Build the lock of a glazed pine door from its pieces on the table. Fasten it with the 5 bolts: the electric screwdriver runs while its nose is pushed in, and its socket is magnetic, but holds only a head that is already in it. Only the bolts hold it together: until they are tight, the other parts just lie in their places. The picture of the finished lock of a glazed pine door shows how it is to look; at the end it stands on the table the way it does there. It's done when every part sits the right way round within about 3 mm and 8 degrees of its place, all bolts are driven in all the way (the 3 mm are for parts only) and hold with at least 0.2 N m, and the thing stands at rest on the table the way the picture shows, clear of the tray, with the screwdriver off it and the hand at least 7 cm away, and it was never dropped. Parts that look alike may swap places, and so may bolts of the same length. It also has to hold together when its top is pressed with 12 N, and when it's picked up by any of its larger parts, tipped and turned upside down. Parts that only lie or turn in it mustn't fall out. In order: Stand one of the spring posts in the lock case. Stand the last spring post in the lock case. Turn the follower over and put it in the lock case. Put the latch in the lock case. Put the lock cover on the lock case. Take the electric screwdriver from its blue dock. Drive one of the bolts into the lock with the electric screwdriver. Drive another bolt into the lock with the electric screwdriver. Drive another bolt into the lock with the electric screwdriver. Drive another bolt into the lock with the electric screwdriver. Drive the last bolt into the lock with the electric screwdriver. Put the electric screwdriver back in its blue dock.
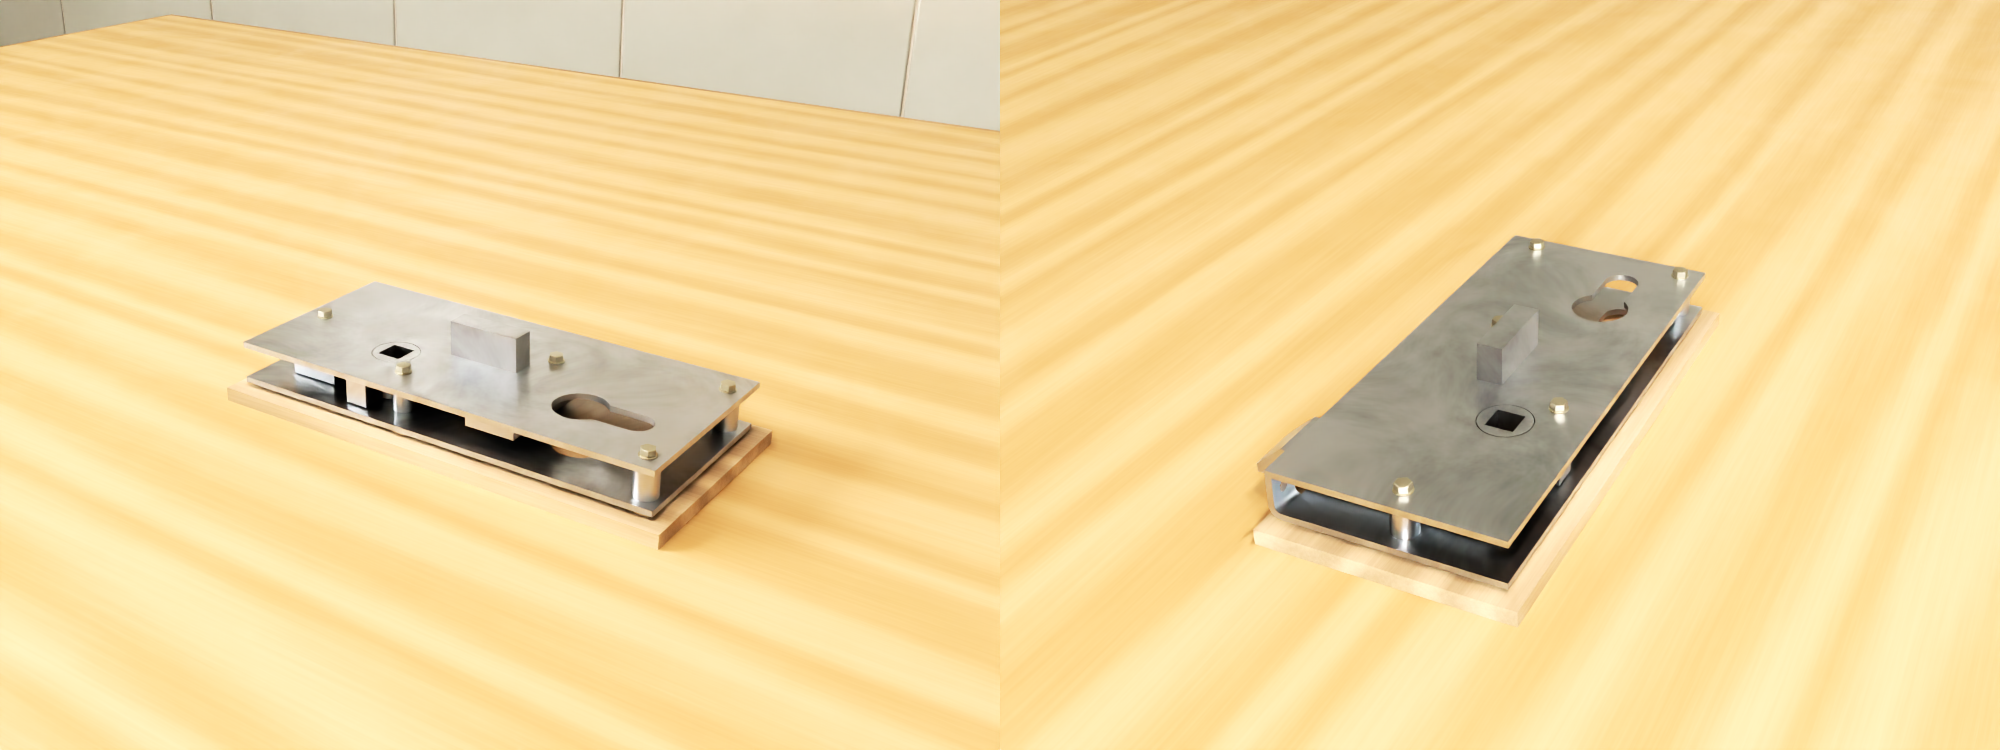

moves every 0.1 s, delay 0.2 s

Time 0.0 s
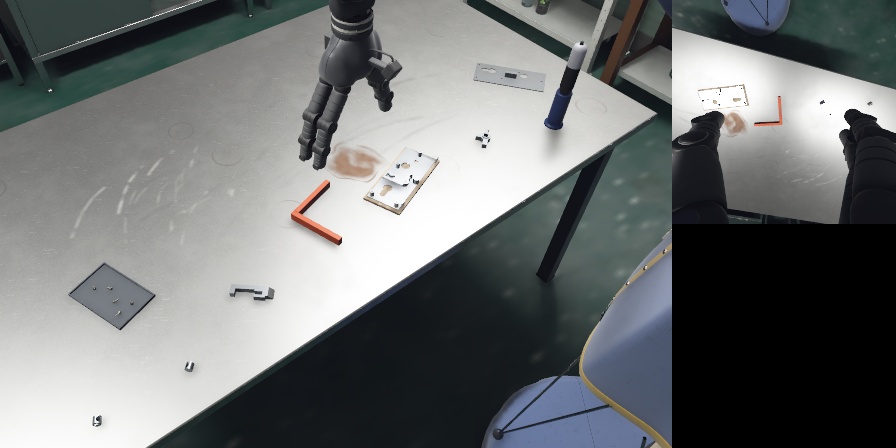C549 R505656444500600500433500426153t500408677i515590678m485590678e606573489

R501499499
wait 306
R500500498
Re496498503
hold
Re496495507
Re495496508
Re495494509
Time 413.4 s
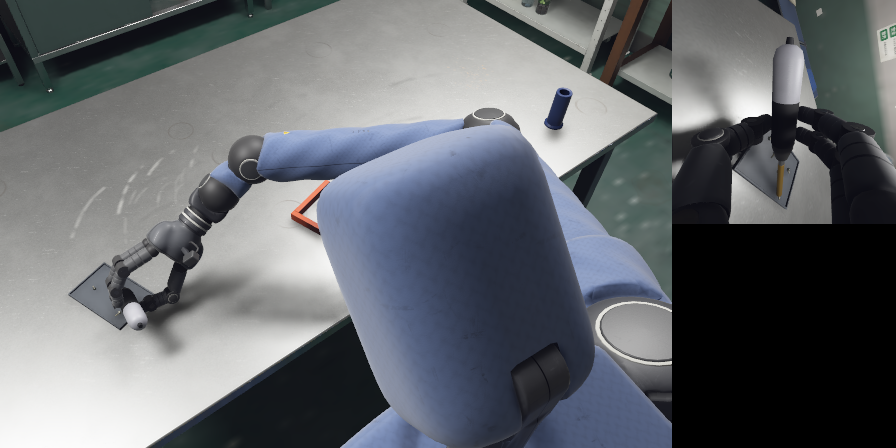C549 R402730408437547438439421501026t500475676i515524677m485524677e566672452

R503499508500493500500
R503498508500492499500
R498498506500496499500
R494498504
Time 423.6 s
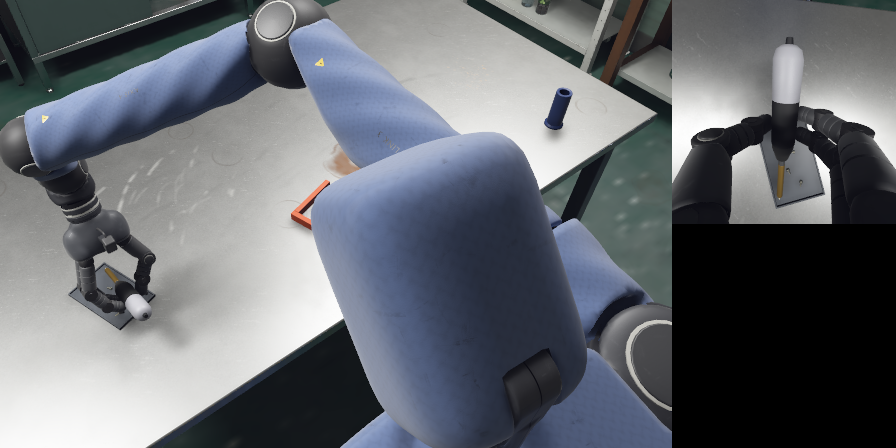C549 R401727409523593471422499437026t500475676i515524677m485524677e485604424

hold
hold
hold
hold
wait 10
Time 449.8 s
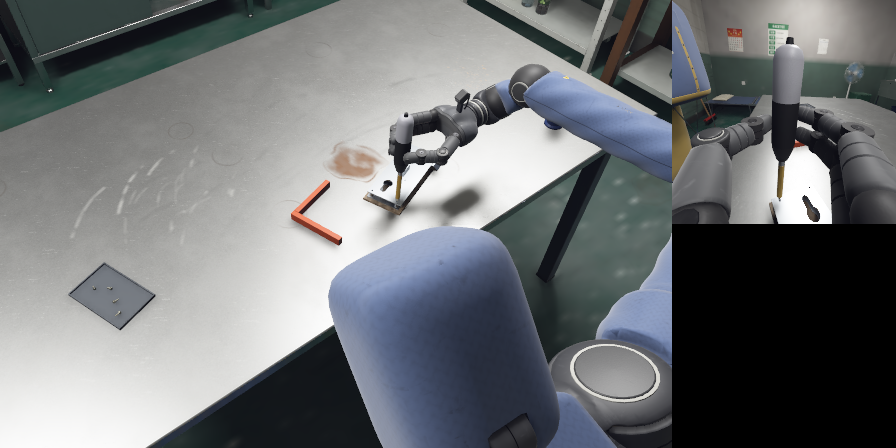C549 R534702480418502443443501582026t500476676i515524677m485524677e664670422

R499500498
R500500498
R500500498
R499500498
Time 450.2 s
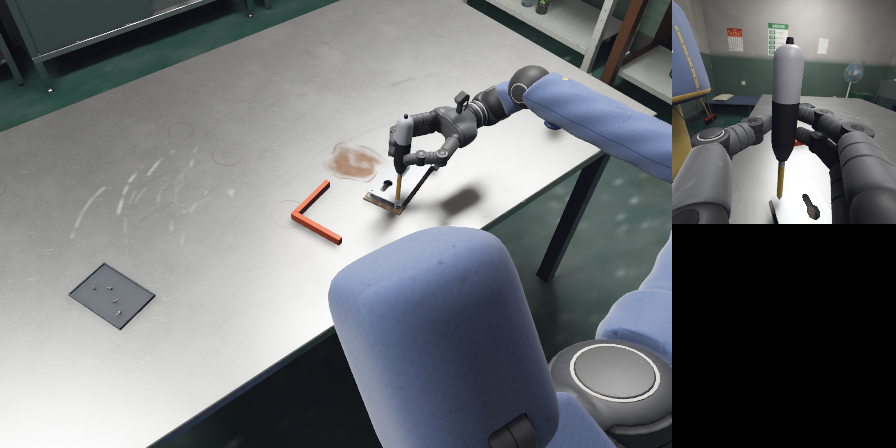C549 R534703480418502443443501582026t500476676i515524677m485524677e664670423

R499500498
R499500498
R499498498
hold
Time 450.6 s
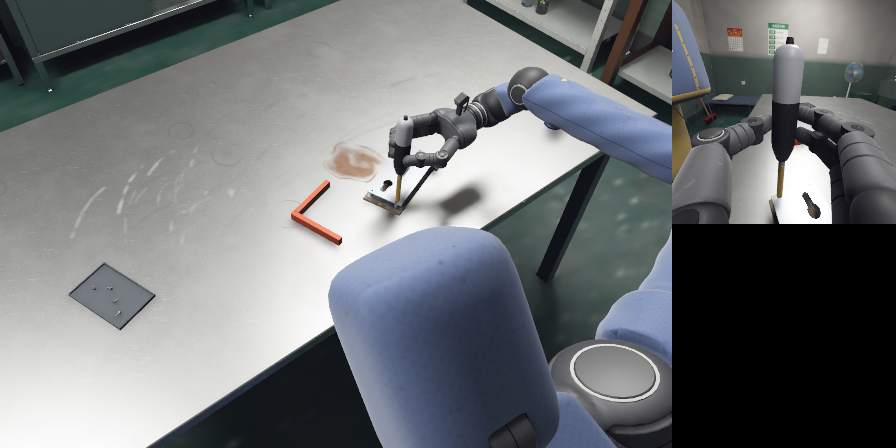C549 R534704480418502443443501582026t500476676i515524677m485524677e664671423

R500498499
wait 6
R499497498
hold
hold
R499498499
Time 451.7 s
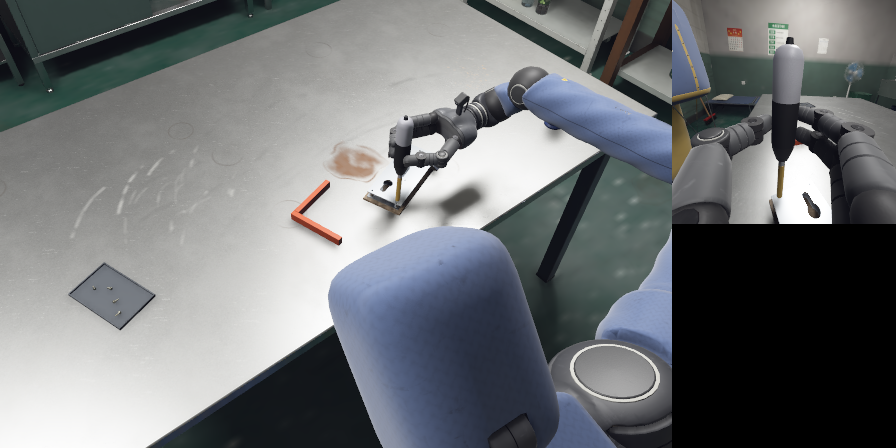C549 R534704480418502443443501582026t500476676i515524677m485524677e664671423

hold
hold
R499498498
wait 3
Ri500477491
hold
R499499498
R499500498
R499501498
R498502498
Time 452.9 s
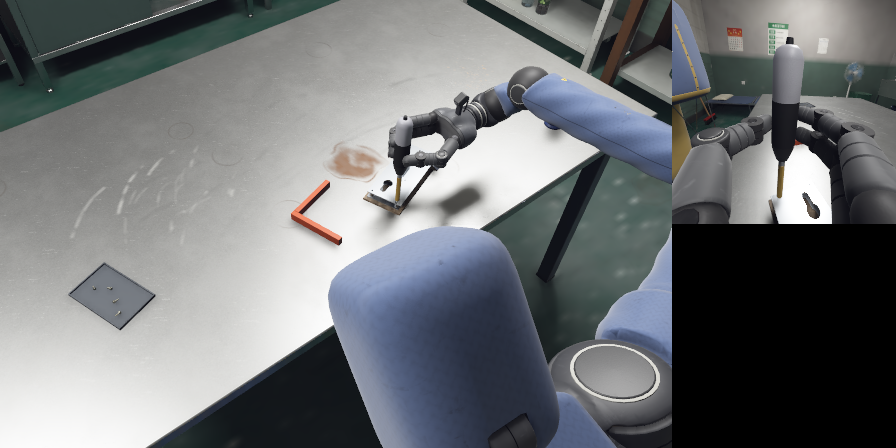C549 R534704480418502443443501582026t500476676i515524677m485524677e664671423

R499502498
R500501497
R501501498
R502501499
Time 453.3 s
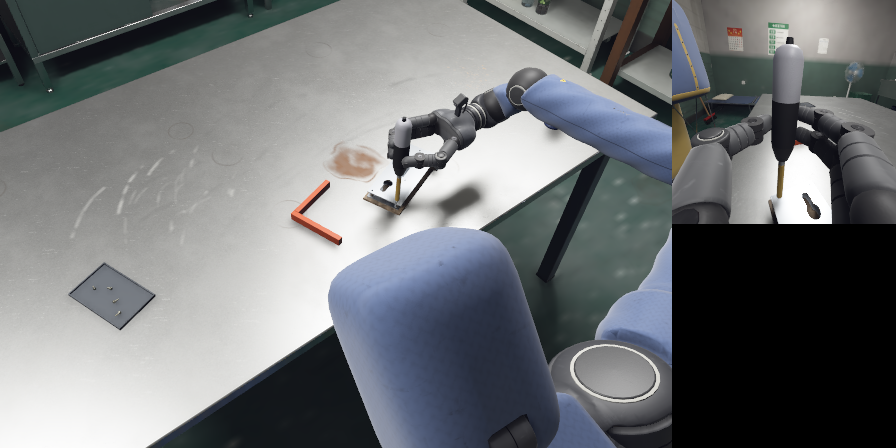C549 R533704480418502443443501582026t500476676i515524677m485524677e663671423

hold
R500500500
R498500500i500478492
R497500499
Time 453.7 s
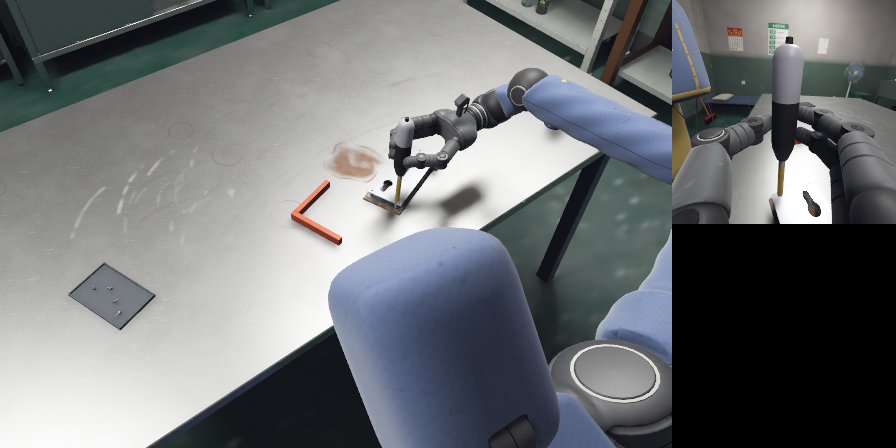C549 R534705480418502443443500582026t500475676i515523677m485524677e664671423

hold
R500500497
hold
R500501498
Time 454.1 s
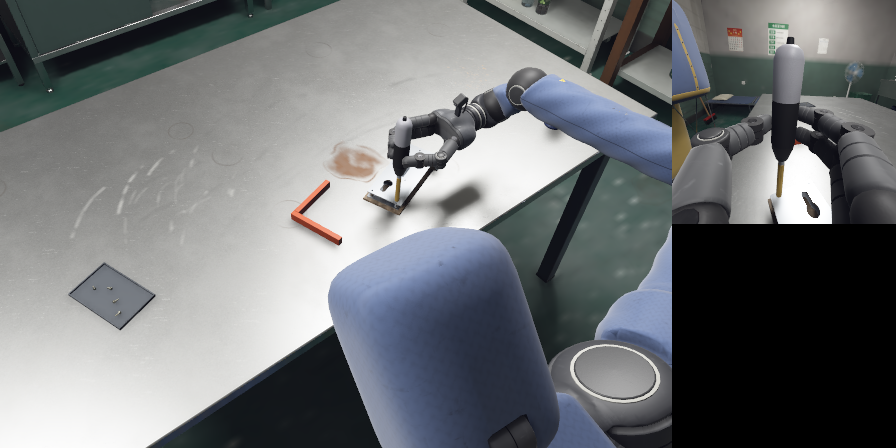C549 R533705480418502443443501582026t500475676i515524677m485524677e663671423

hold
hold
hold
hold
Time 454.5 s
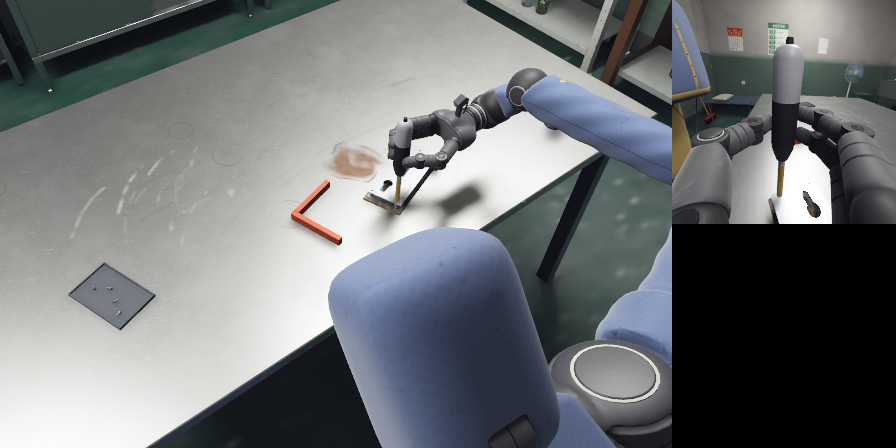C549 R534705480418502443443501582026t500476676i515524677m485524677e663671423

hold
hold
R500501498
hold
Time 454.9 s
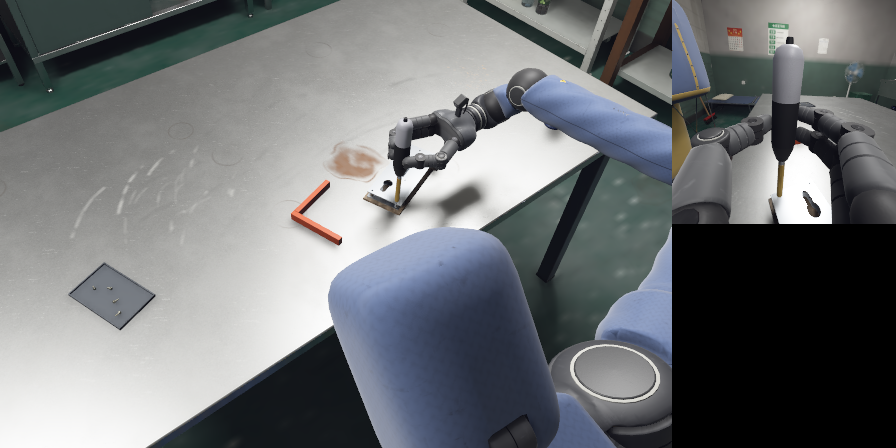C549 R534705480418502443443501582026t500476676i515524677m485524677e663671423

hold
R499501499
hold
hold
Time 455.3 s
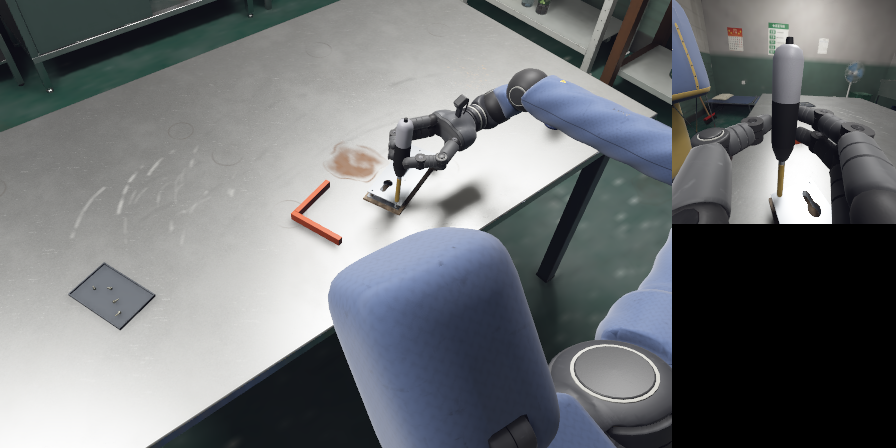C549 R534705480418502443443500582026t500476676i515524677m485524677e663671423

hold
hold
hold
hold
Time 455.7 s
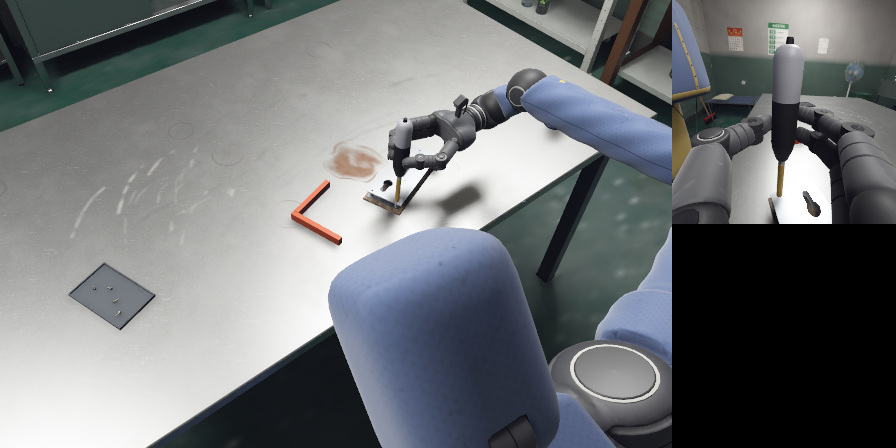C549 R534705480418502443443501582026t500475676i515524677m485524677e663671423

hold
R500501498
hold
hold
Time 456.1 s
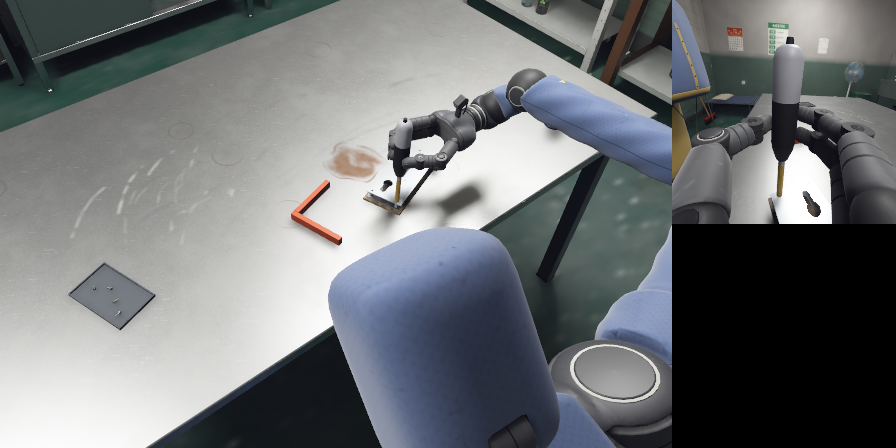C549 R534705480418502443443501582026t500475676i515524677m485524677e663671423

Ri500476491m500476491
R499500499500501500500t500525490i500474490m500474490
Ri500476490m500475490
Rt500527488
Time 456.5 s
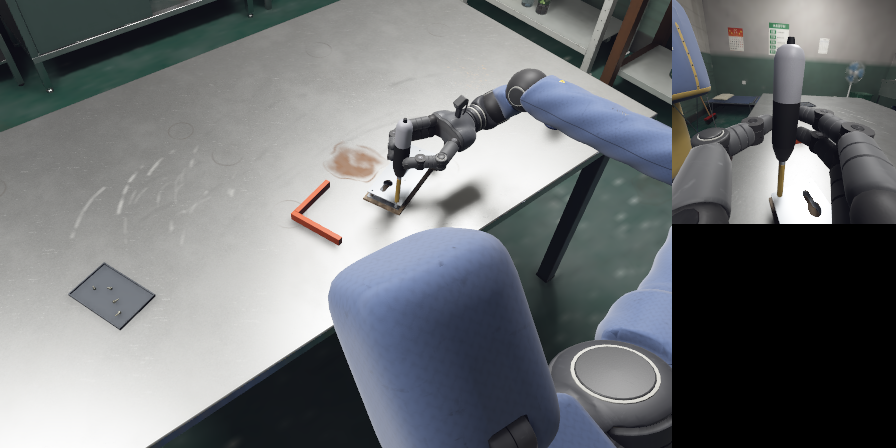C549 R534705480418502443443501582026t500476675i515524678m485525678e663671423

Rt500528488i500477491m500476491
R499501498m500477491
hold
hold
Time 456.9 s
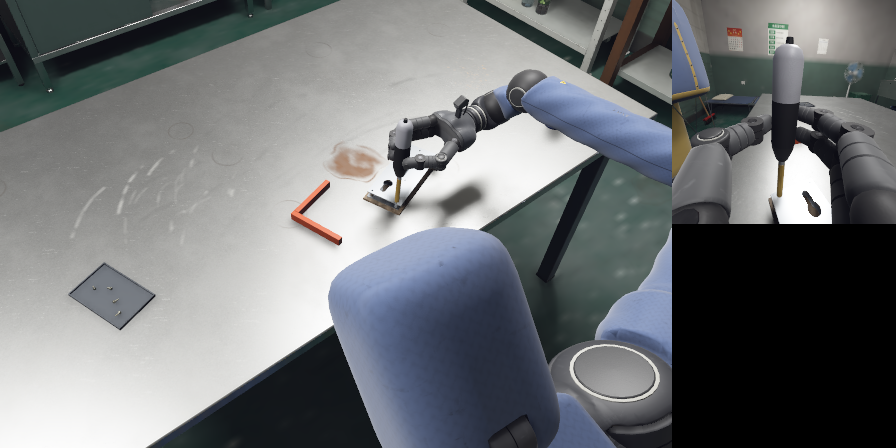C549 R534705480418502443443500582026t500476676i515524677m485524677e663671423

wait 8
R500500499
R499491499
R499480498
R499476498
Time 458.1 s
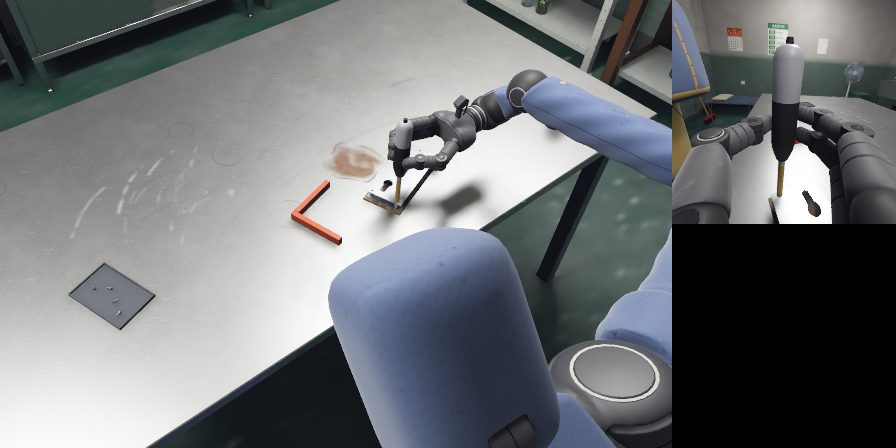C549 R534705480418502443443500582026t500476676i515524677m485524677e663671423

R500478498
R499487498
hold
R500499499
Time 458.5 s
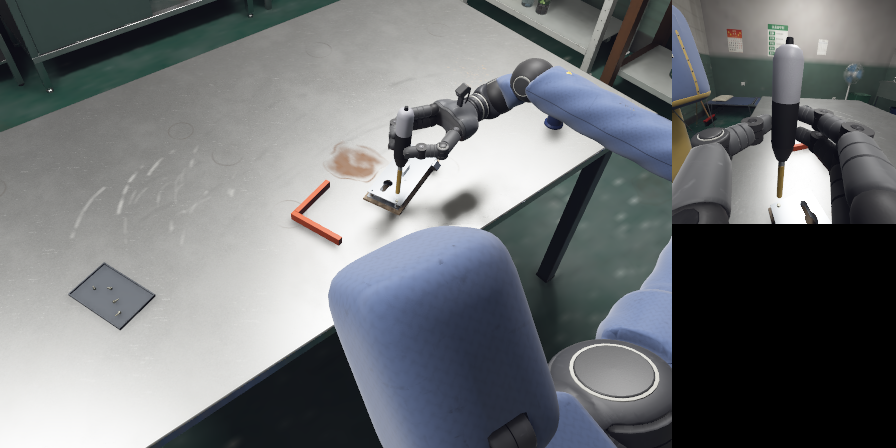C549 R533698480418502443443501582026t500476676i515524677m485524677e664670422

hold
hold
hold
hold
hold
